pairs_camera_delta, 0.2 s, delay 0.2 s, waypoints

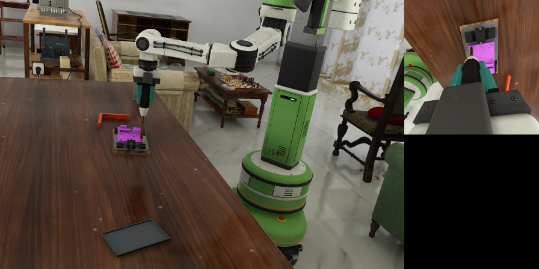R -214 -126 1473, -14 92 36, -97 -5 -25, 34. Base. Camera 629, 13 -92 -36

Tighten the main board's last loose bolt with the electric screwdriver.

position x=-1 y=+1 z=+4 rotation rx=+0.4 ry=+0.0 rz=+0.0 grip=-34 | base forward=+0 left=+0 turn_left=+0.0
